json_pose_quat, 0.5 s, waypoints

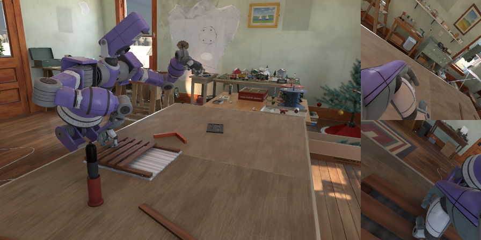R 314 -296 775, 12 1 -99, -99 0 -12, 11, tips 17 28 107, 18 64 108, 7 45 64, -10 42 57. L 536 163 1092, 17 -92 -34, -94 -26 22, 23, tips 17 -21 106, 17 -73 107, 6 -44 74, -10 -40 66. Base. Camera 1027 -1138 1237, -38 88 -29, 92 40 2
{"right": {"position": [0.314, -0.296, 0.775], "rotation": [0.045, -0.706, 0.706, -0.040], "gripper": 0.011, "thumb": [0.017, 0.028, 0.107], "index": [0.018, 0.064, 0.108], "middle": [0.007, 0.045, 0.064], "ring": [-0.010, 0.042, 0.057]}, "left": {"position": [0.536, 0.163, 1.092], "rotation": [0.414, 0.688, -0.447, 0.395], "gripper": 0.023, "thumb": [0.017, -0.021, 0.106], "index": [0.017, -0.073, 0.107], "middle": [0.006, -0.044, 0.074], "ring": [-0.010, -0.040, 0.066]}, "base": [0.000, 0.000, 0.000]}

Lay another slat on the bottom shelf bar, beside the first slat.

{"right": {"position": [0.314, -0.296, 0.774], "gripper": 0.015, "thumb": [0.016, 0.025, 0.107], "index": [0.017, 0.067, 0.108], "middle": [0.007, 0.045, 0.063], "ring": [-0.010, 0.043, 0.055]}, "left": {"thumb": [0.016, -0.021, 0.107], "middle": [0.006, -0.043, 0.074], "ring": [-0.010, -0.040, 0.065]}}
